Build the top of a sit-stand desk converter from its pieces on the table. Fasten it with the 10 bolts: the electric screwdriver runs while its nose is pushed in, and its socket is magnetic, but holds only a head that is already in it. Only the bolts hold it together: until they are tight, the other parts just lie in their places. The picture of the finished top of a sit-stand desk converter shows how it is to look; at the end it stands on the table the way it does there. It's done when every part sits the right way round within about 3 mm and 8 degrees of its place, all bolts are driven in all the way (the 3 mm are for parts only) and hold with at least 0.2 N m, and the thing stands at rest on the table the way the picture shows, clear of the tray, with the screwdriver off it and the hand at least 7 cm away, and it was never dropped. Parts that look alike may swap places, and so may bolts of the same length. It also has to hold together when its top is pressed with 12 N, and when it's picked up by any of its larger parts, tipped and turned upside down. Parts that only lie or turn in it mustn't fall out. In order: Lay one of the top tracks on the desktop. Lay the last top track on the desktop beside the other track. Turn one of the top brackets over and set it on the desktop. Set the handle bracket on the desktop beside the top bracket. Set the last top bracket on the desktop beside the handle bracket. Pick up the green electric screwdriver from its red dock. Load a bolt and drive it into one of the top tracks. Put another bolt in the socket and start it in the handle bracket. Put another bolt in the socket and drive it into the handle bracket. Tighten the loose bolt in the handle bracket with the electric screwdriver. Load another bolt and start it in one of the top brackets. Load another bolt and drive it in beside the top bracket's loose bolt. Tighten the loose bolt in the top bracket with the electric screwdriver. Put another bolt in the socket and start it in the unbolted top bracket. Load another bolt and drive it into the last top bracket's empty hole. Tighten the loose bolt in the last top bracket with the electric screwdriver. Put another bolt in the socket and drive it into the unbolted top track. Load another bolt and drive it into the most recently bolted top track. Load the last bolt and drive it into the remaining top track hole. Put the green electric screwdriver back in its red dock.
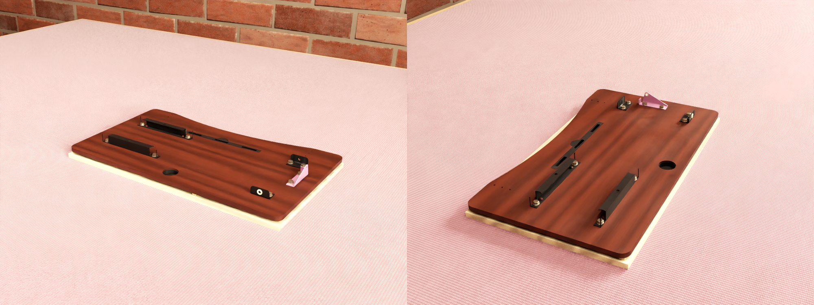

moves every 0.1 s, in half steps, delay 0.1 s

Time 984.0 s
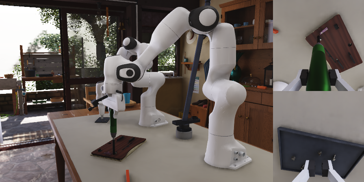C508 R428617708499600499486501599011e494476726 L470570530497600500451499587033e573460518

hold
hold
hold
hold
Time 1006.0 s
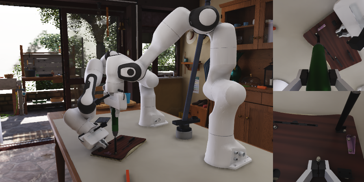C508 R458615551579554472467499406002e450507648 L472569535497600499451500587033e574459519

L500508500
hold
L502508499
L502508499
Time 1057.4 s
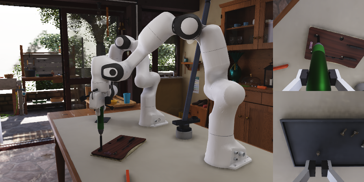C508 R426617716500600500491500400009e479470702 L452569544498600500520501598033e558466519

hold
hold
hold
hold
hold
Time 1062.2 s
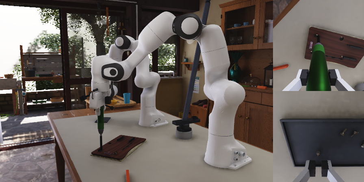C508 R426617716500600500491500400009e479470702 L453569544497600500520500598033e558466519

hold
hold
hold
hold
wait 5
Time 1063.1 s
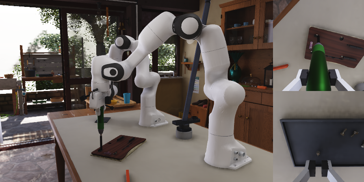C508 R426617716500600500491500400009e479470702 L453569544497600500520500598033e558466519

hold
R497506499
R496512501
R498512501
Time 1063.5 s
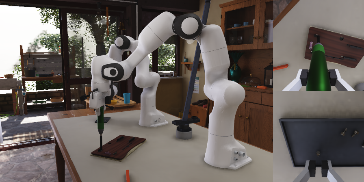C508 R425618716500600500491500400009e478471702 L453569544497600500520500598033e558466519

R498508501
hold
R500504500
R500504500
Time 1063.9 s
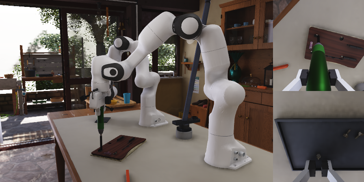C508 R425619716500600500491500400009e477472703 L453569544497600500520500598033e558466519

R502506499
hold
hold
R500500500
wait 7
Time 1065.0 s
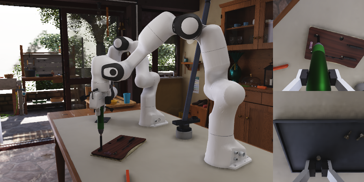C508 R425620716500600500491500400009e476472703 L453569544497600500520500598033e558466519

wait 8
R500500500500500500491
hold
hold
hold
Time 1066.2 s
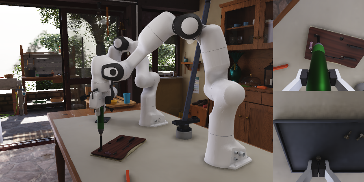C508 R425620716500600500491500400002e476472703 L453569544497600500520500598033e558466519

hold
hold
hold
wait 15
R500496500
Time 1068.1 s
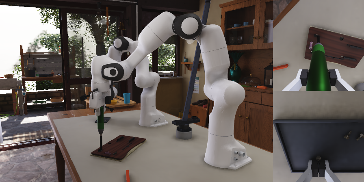C508 R425620716500600500491500400002e476472703 L453569544497600500520500598033e558466519

R500474500
R502452496
R506440470497504495500
R513446436492508488500
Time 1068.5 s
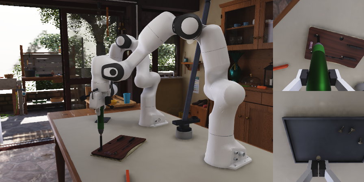C508 R426612713501600499490499401002e484467699 L453569544497600500520500598033e558466519

R518456414492508484500
R520468403491508482500
R521474397488510482500
R523480396487510480500
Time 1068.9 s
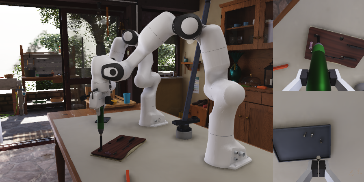C508 R430604694512599492482494402002e492461688 L453569544497600500520500598033e558466519

R523484396488510479500
R520488396490510481500
R519492394490510481500
R519496394490508481500
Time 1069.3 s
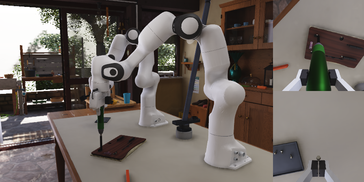C508 R435601672525595483473490404002e494460681 L453569544497600500520500598033e558466519

R522498395490508481500
R522500395490510481500
R522502395490510481500
R523500394491508479500e468512499
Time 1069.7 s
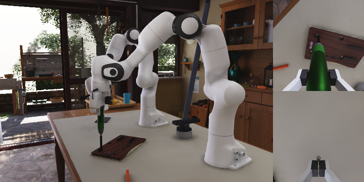C508 R440601650536590476465489407002e490461678 L453569544497600500520500598033e558466519

R522500395491508479500
R519498394490510481500
R521498393488510479500
R521498393491508479500
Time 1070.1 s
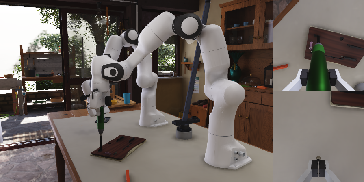C508 R444601627547582468457489410002e483465678 L453569544497600500520500598033e558466519

R522500395493508478500
R522502395493508478500
R522504395491508479500
R522506395491508479500
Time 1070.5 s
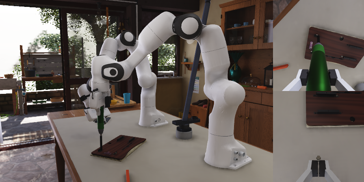C508 R449601605557572461451493413002e472471675 L453569544497600500520500598033e558466519

R520508396493508478500e437550489
R520512396493508478500
R521516397494508480500
R523522404494506480500
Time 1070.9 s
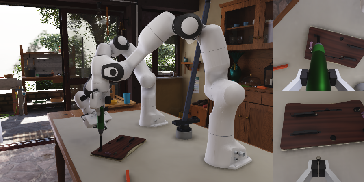C508 R453603583566561456446497416002e460482671 L453569544497600500520500598033e558466519

R525532421496506486500
R529542442497504492500
R528544462498502497500
R525540479499502498500
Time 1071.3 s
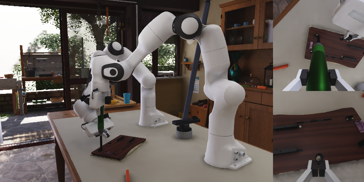C508 R459611570569555453444500417002e452493665 L453569544497600500520500598033e558466519

R512526490
R505514497
R500508500
R501508502
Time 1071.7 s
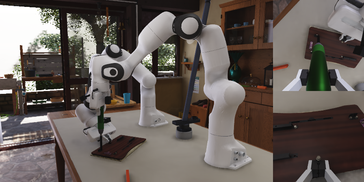C508 R461614569569555452443500418002e451496663 L453569544497600500520500598033e558466519

R501506502
R500506500
L500492500
L500482500
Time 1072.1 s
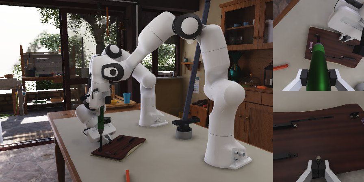C508 R461615569569554452443500418002e450496663 L453569544497600500520500598033e558466519

L498468501
L499456503
L500436500
R500502500 L500412500
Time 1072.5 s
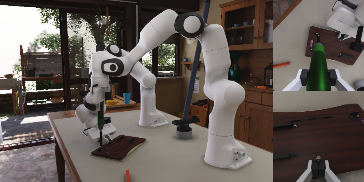C508 R461615569569554452443500418002e450496663 L453560544497600500520501598033e562464519

R500492500 L503400508
R498478501 L504400521
R490460507499500498500 L511416546
R483450511497500495500 L517434573
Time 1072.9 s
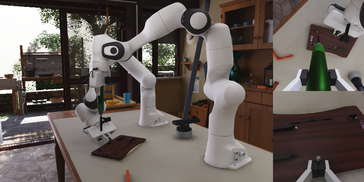C508 R460611570569554452443500418002e452493665 L454540549497600500520500598033e569461521

R485444510491500487500 L522460591
R495442503485500477500e492502539 L522478591502500499500
R497442499481500472500 L517492577
R499446498482500473500 L512494554
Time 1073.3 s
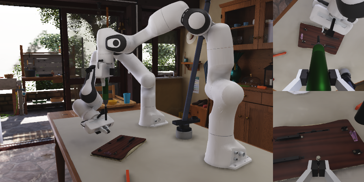C508 R458598571575540448443500418002e452491672 L458534567498600501520500598033e569461524

R500456500486500478500 L504496528
R500470500487500484500
R500484500492500491500 L500500500
hold
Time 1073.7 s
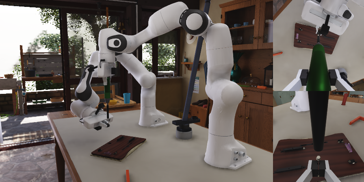C508 R458592571579527445443499418002e451492675 L459534571498600501520499598033e569461524

hold
hold
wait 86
R498494501 L500498500500492500500
R498486501 L500498500500480500500
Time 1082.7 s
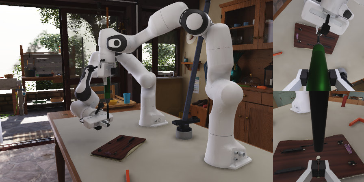C508 R458591571579526445443500418002e451492676 L459534571498600501519499598033e569461524

R498480501 L500496500500470500500
R498480501 L500496500500468500500
R498486501 L500498500500470500500
R498494501499498498500 L502498499500470500500
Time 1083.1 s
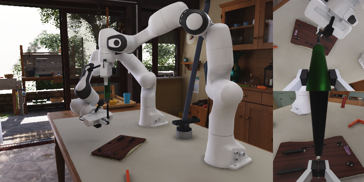C508 R458588571579527445443500418002e453490676 L459534571497600500497499600033e569461524

R500498500 L502498499500468500500
L500498500500468500500
L500498500500470500500
L500498500500470500500
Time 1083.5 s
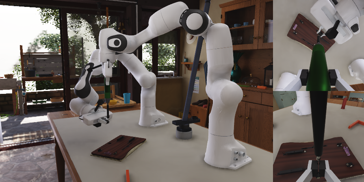C508 R458587571580526445444500417002e453490676 L459534571497600500476500597033e569461525

L500498500500478500500
hold
L500498500500498500500
hold
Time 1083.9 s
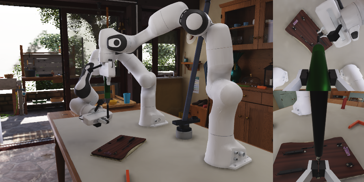C508 R458587571580526445444500417002e453490676 L459534571498600499461500592033e569461525

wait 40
L500500500
L498504501
L498504501
hold
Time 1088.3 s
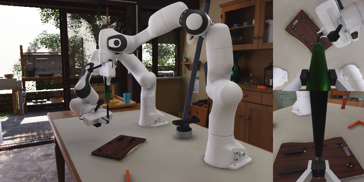C508 R458587571580526445444500417002e453490676 L458535571498600499461500592033e568462525

L500498500
hold
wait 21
L500500500
L500504500
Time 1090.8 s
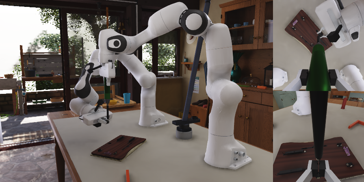C508 R458587571580526445444500417002e453490676 L458535571497600499461500592033e568462525

L500506500
L500506500
hold
L500500500
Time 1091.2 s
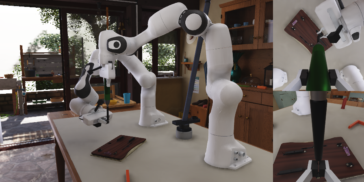C508 R458587571580526445444500417002e453490676 L458537571497600500461499592033e568462525

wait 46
R501502502500500500516
hold
hold
hold
